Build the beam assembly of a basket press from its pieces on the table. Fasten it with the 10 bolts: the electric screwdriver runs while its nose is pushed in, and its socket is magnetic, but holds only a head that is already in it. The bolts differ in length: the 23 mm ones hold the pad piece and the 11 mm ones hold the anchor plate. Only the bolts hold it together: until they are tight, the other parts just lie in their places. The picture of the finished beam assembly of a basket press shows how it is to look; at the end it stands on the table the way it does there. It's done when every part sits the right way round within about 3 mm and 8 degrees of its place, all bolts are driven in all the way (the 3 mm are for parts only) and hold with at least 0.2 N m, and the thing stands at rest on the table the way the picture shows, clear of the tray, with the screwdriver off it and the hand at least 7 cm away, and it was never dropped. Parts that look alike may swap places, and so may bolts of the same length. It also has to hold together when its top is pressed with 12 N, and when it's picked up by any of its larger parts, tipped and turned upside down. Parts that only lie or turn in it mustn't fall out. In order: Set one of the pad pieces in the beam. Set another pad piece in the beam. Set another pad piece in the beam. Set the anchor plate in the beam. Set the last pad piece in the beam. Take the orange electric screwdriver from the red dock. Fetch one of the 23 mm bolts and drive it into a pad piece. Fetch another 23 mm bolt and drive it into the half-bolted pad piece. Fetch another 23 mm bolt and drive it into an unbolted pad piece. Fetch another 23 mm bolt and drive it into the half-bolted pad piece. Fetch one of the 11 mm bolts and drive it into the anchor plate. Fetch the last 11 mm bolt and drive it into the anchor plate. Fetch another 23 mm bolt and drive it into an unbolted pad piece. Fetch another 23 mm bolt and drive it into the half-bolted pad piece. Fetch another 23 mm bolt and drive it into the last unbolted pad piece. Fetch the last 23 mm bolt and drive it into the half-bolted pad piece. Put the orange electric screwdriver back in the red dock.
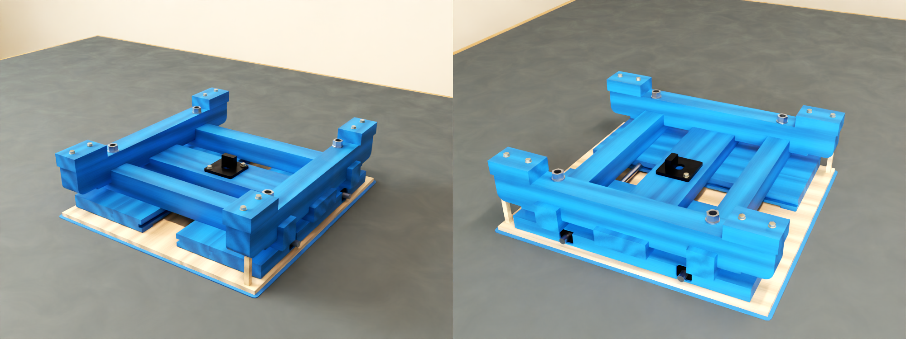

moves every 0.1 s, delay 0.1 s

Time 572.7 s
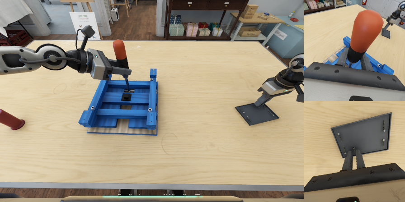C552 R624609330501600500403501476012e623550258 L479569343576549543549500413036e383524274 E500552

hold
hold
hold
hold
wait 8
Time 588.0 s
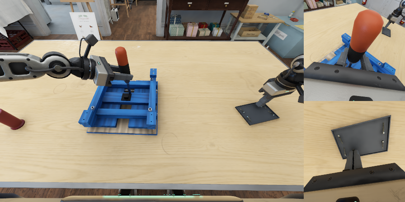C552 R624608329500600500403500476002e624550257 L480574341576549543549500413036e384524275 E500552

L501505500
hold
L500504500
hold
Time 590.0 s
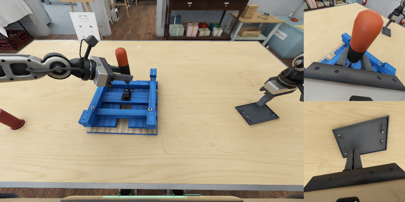C552 R624607329500600500403500476002e624550257 L480574341576549543549500413036e384524275 E500552

L500504500500500500500
hold
hold
hold
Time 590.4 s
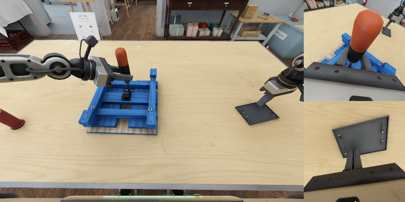C552 R624607329500600500403500476002e624550257 L480574341576549543549500413036e384524275 E500552

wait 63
R500500500 L500503500
R499498500500498501500 L500501499
R497496501500495502500 L500498499
R493493503500490503500 L502493500
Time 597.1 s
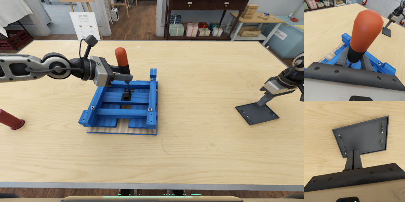C552 R624607329500600500403500475002e624550257 L480574341576549543549500413036e384524275 E500552

R488492503500485504500 L505486501
R483491503501479506500 L511476502
R479490504501474509500 L516474503e510478510
R475489504502469510500 L522472506
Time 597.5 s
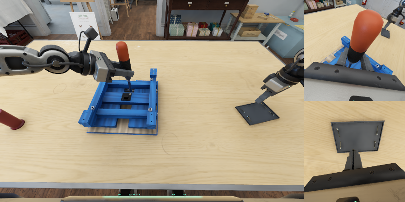C552 R619604330493600500411494454002e624549258 L482568341576549543549500413036e385520276 E500552

R473490504504467511500 L528471507
R473491505505466511500 L536472508
R473492506506466511500 L541473509
R473493506508467512500 L543475509
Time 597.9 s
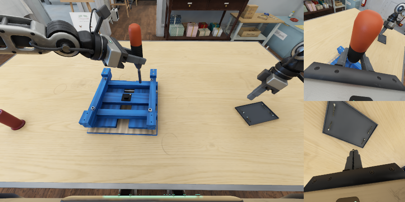C552 R607600332478597498446486417002e622551261 L495557344576549543549500413036e394509284 E500552

R472492505509467512500 L543477508e535483520
R472492505510467512500 L542479508
R472492505512468512500 L539483509
R473492505513469513500 L532489508e529494513
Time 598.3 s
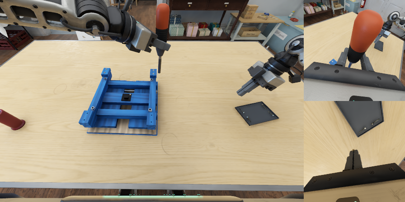C552 R595596335462592495497493400002e619553266 L514547348576549543549500413036e410502293 E500552

R473492505514469513500 L525493507
R473493505516470513500 L518497505
R473493505517471513500 L512501503500501500500
R473492504518471513500 L506501502
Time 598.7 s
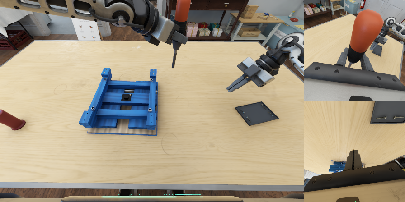C552 R583593337447585493542518411002e615555269 L526545351576549543549499413036e420501298 E500552

R473492504520472513500 L501502501
R474492505521473514500e489512508
R474493506521474514500
R473494506522475514500
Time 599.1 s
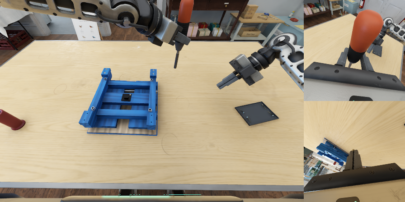C552 R571589339434575491567552446002e611559273 L528546351576549542548500412036e422501299 E500552

R473493506524476514500
R473494505524477514500
R474494505525478515500
R474495505526480515500
